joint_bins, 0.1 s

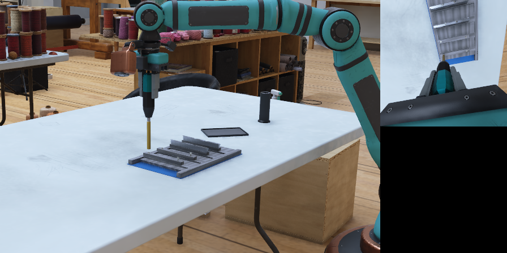R joints -40 23 68 0 88 -49, 693 536 208, -1 -1 -100, -100 1 1, 34. Base. Camera -409 1958 572, 54 -80 -25, -83 -56 2

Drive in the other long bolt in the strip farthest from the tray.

125 125 132 128 127 131 54 128 128 128
